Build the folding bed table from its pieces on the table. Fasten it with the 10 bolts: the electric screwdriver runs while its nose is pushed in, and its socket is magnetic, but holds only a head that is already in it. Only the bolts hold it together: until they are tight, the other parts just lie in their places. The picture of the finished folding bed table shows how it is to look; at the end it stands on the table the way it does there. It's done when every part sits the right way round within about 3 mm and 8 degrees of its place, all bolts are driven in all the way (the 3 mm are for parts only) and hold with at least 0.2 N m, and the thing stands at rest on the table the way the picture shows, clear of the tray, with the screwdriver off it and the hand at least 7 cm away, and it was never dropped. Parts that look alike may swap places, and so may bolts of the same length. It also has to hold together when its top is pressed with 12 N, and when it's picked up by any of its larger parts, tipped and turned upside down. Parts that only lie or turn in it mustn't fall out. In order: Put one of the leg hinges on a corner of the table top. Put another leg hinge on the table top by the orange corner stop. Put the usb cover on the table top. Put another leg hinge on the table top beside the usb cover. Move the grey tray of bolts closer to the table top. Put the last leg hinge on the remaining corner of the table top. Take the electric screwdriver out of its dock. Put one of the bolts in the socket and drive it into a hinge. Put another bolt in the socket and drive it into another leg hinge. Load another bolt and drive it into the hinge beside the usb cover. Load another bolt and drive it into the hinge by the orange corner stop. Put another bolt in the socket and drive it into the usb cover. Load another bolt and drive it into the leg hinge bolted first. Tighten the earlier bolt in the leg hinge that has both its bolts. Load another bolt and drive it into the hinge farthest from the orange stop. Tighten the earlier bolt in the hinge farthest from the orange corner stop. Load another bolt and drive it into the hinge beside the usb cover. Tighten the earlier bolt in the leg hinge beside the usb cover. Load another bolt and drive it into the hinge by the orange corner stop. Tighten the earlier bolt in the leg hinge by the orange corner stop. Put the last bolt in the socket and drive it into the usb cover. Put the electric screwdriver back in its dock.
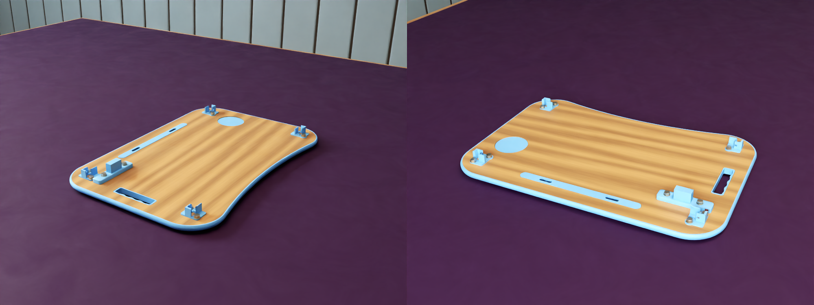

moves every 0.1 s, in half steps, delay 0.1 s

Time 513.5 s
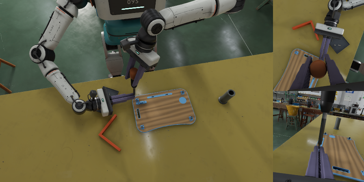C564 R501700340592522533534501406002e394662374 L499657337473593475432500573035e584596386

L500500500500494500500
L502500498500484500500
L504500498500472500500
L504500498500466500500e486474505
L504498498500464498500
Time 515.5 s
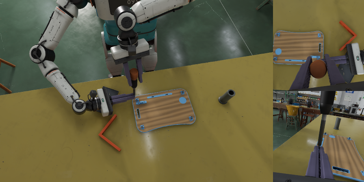C564 R501700340592522533534501406001e394662374 L504658336514593467408500462035e563582387

L498498500498516500500
L496498498500530500500
L496500498500534500500
L494500498500534500500
L496498498500530500500e522502501
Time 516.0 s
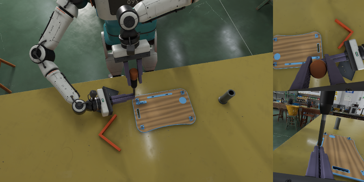C564 R501700340592522533534501406002e394662374 L503658336508593464402500479035e565583387

L498498500500518500500
hold
L498500500498502500500
hold
L500498500
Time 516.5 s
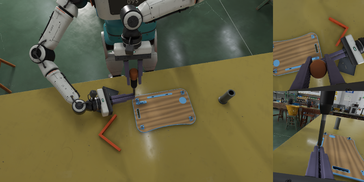C564 R501700340592522533534501406002e394662374 L503658336504593464400500490035e568584387

hold
hold
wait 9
L500498500500500500500
hold
hold
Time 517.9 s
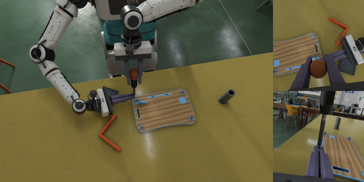C564 R501700340592522533534501406002e394662374 L503658336504593464400500490035e569584387

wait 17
R500500500500500500515
R500500500500500500508
hold
hold
hold
hold
hold
L500496500
R500502500 L500492500
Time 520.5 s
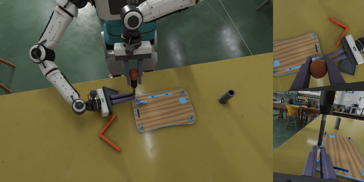C564 R501700340592522533534501406010e394662374 L503658336504593463400500490035e569584387

R502506498498498504500 L500484500
R506508492494498508500 L500480500500504500500
R513508482489496516500 L500484500500512500500
R519508477487494522500 L500490498502520500500
R521508471483492527500 L502502496502532500500
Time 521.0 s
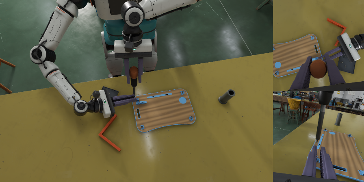C564 R503702337588532534537498407010e396661371 L503654335502593463400500496035e570583388

R523510465481492529500 L502512496502544500500
R523510463481492531500 L502520496500548500500
R523510465481490533500 L502526496500544502500
R523510463481490533500 L502532498500534502500e526524497
R525510463481490531500 L502534498498524500500
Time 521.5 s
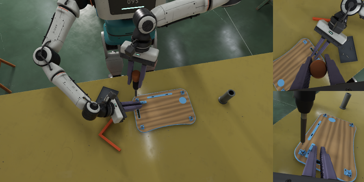C564 R509704328572561533546494411010e408651360 L503659334487593466406500535035e579590386

R523508465481488531500 L500532500498512500500
R521508463483488531500 L500528502500504500500
R521508463483488531500 L500522502
R521508463483488531500 L500512500
R519506465483488531500 L500504500
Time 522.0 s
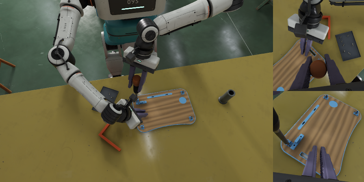C564 R516707318547584529558496418010e430640353 L503668334484593467410500543035e581594385

R517508469485490527500
R513512474489492522500
R509518482493494514500
R504522490496498508500
R502522498
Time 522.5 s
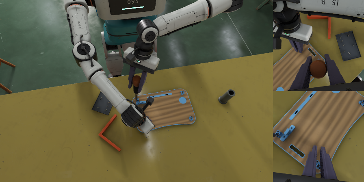C564 R520710311527593523564500424010e454636354 L503668334484593467409500542035e581595385

R500518500
R500514500
R500508500
R500508500
hold
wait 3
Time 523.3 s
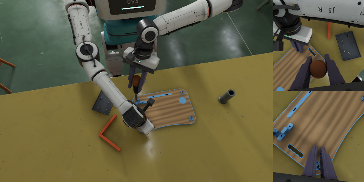C564 R520713311527594522564500423010e456638355 L503668334484593467409500542035e581594385

hold
hold
hold
hold
hold
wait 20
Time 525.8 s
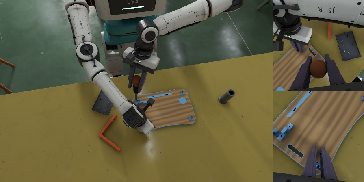C564 R520713311526594522564500423010e456638355 L503668334484593467409500542035e581595385

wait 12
L502504500
L502512498
L502518498
L500516498
L500510500
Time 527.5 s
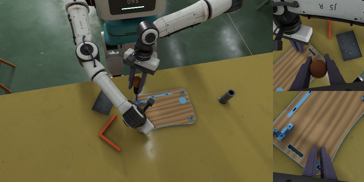C564 R520713311526594522564500423010e456638355 L503670334484593467409500542035e581596385

L500506500
L502504500
L502504500
hold
hold
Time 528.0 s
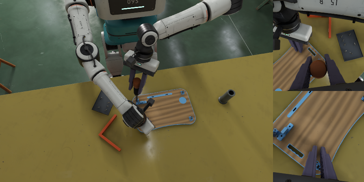C564 R520713311526594522564500423010e456638355 L503672334484593467409500542035e581597384

hold
hold
hold
hold
hold
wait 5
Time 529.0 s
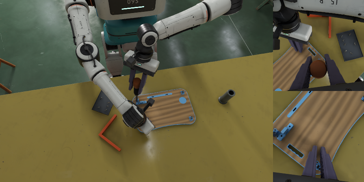C564 R520713311526594522564500423010e456638355 L503673334484593467409500542035e581597384

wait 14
L498500498
hold
L498502498
L500504500
L500504500
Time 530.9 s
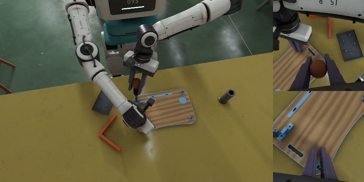C564 R520713311526594522564500423010e456638355 L503673333484593467409500542035e581597384

L502506500
L500508500
hold
L500508500
hold
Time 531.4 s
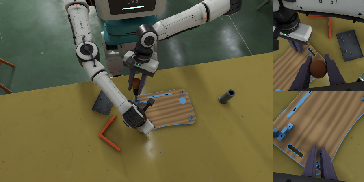C564 R520713311527594522564500423010e456638355 L503673333485593466409500542035e581597384

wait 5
L500502500
L502500500
L502498500
hold
hold
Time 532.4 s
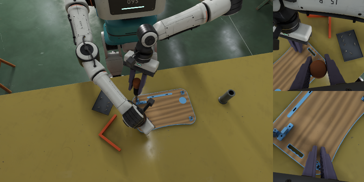C564 R520713311526594522564500423010e456638355 L503673334484593467409500542035e581597384

L500498498
hold
hold
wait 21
L500500500
L500502498
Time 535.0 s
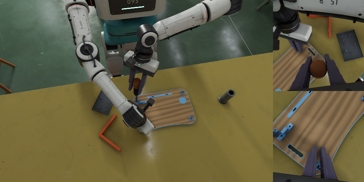C564 R520713311526594522564500423010e456638355 L503673333484593467409500542035e581597384

hold
L500504500
L498504500
L498504500
hold
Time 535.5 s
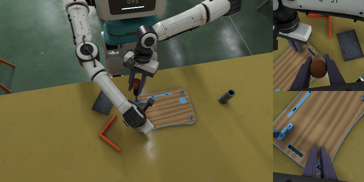C564 R520713311526594522564500423010e456638355 L503674333484593467409500543035e581597384

hold
hold
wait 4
L502500500
L502502500
hold
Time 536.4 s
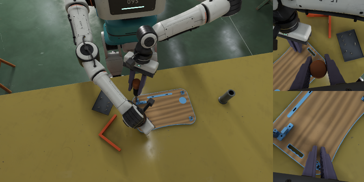C564 R520713311527594522564500423010e456638355 L503674333484593467409500542035e581598384

hold
L500500498
hold
hold
hold
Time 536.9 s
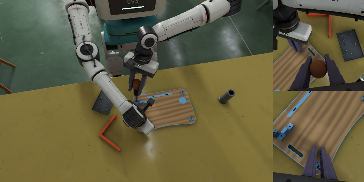C564 R520713311527594522564500423010e456638355 L503675333484593467409500542035e581598384

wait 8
L500504498
L500506498
L500510500
L500510500
L500510500
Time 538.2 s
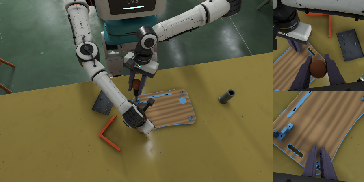C564 R520713311527594522564500423010e456638355 L503675333485593467409500542035e581598383

L500510498
hold
L500510500
L500510500
hold
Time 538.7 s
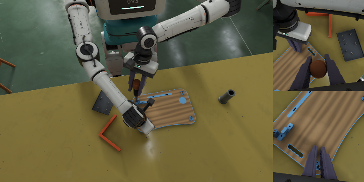C564 R520713311527594522564500423010e456638355 L503675333485593467409500542035e581598383

hold
hold
hold
hold
hold
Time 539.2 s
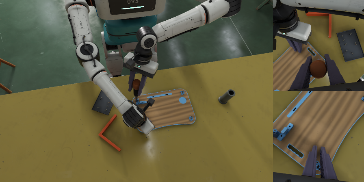C564 R520713311527594522564500423010e456638355 L503675333485593467409500542035e581598383

L500510498
hold
hold
hold
L500510500
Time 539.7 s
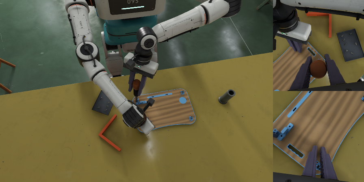C564 R520713311527594522564500423010e456638355 L503676333485593467409500542035e581598383

hold
hold
hold
hold
L500510498
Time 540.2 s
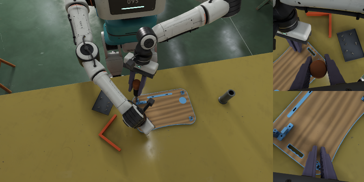C564 R520713311527594522564500423010e456638355 L503676333485593467409500542035e581598383

L500508498
L500502500
L500498500
hold
hold
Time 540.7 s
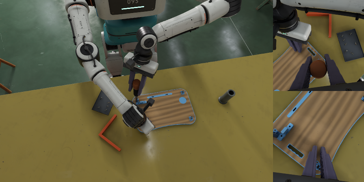C564 R520713311527594522564500423010e456638355 L503675333485593467409500542035e581598383

hold
hold
hold
hold
hold
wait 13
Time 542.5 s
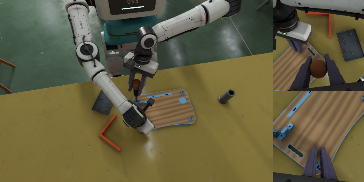C564 R520713311527594522564500423010e456638355 L503675334485593467409500542035e581598383

hold
hold
hold
hold
hold
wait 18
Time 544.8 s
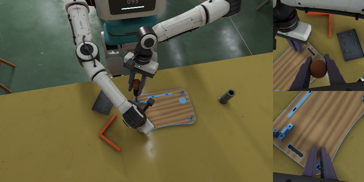C564 R520713311527594522564500423010e456638355 L503675334485593467409500542035e581598383

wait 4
L500502498
L500500498
L500496498
L500490498
L500482498
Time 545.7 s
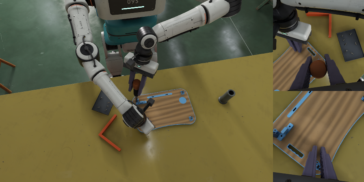C564 R520713311527594522564500423010e456638355 L503675333485593467409500542035e581598383

L500470498
L502464500
L506456502
R500506500 L516446505e513474519
R500498500 L532440511
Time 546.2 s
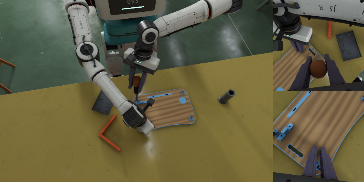C564 R520713311527594522564500423010e456638355 L503667334484593467410500543035e582595385

R500486500 L545438516
R494472504 L553442520
R482464509498502504503 L553448522
R461470517496506508503e431464483 L539462516
R441478524496512512503 L524476509
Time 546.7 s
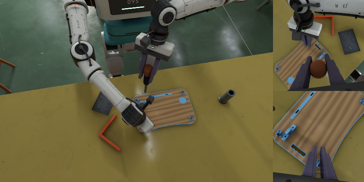C564 R518708312525594522564500423010e451635353 L516652338484593466410500543035e592590394

R423488533495516516503 L510490504
R410498541493516518496
R406498544493516518500
R404498544493518518500e415464513 L500498500
R406498542491518518505
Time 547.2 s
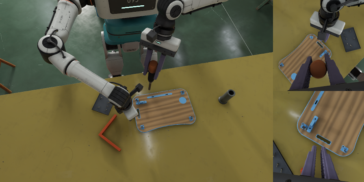C564 R497705321514598512552503415013e425625352 L519649339484593467410500543035e595588396

R406498540491516518500
R408500540491516520500
R412502539491518518500
R427508531491514514500
R445516524494510510500
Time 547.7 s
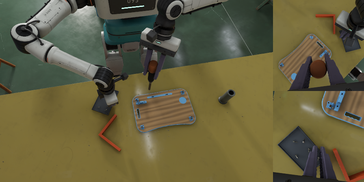C564 R472705332500600501536501407008e405617358 L519649339484593467409500543035e595589396

R467526515498506508500
R486530507
R496524502e506504496
R498516500
hold
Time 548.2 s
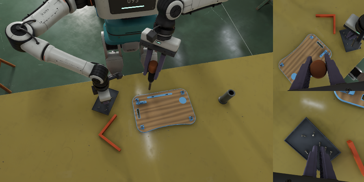C564 R464711336494600499532500405008e401618360 L519649339484593467409500542035e595588396

R502502500
hold
hold
hold
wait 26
R500506500
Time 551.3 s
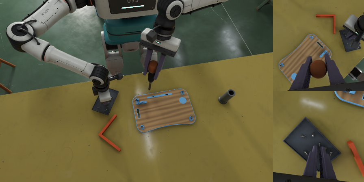C564 R464712336494600499532501405008e401619360 L519649339484593467409500542035e595588396

R498514500
R498516500
R500514500
R500510500
hold
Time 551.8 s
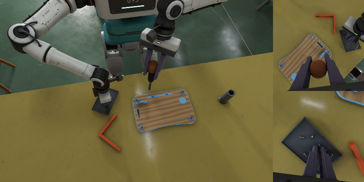C564 R464715336494600499532501405008e402620359 L519649339484593467409500542035e595588396

R498502500
R500502500500500500492
R500500500
hold
hold
hold
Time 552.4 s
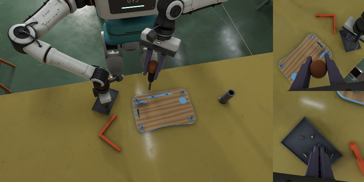C564 R464715336494600499532501405002e402621359 L519649339484593467409500542035e595588396

hold
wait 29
R500498500
R500494500
R502488500500500498500
R508480500502500492500
